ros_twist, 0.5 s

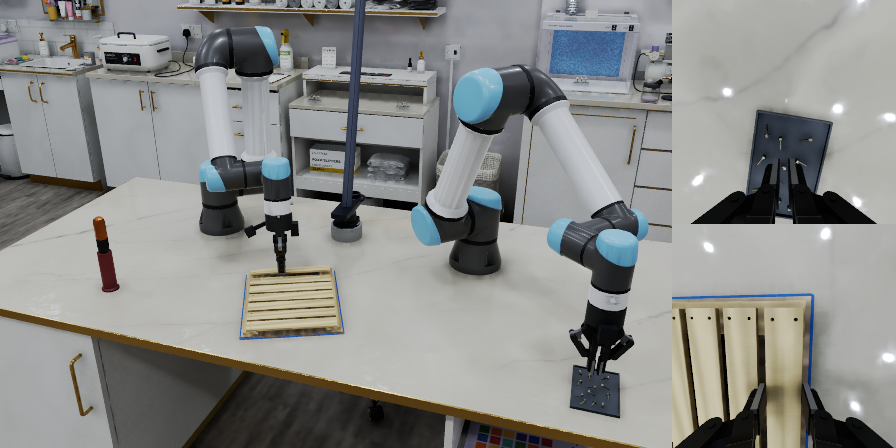R 319 -83 46, 13 6 -99, -90 -42 -14, 36. L 542 751 56, 1 0 -100, -15 99 0, 8. Camera 1807 642 905, -85 -32 -41, -34 94 -2

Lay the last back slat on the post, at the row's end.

right_twist: {linear: {x: -0.001, y: -0.002, z: -0.006}, angular: {x: 0.00, y: 0.00, z: 0.00}}
right_gripper: {position: 0.051}
left_twist: {linear: {x: 0.000, y: 0.000, z: 0.000}, angular: {x: 0.00, y: 0.00, z: 0.00}}
left_gripper: {position: 0.009}
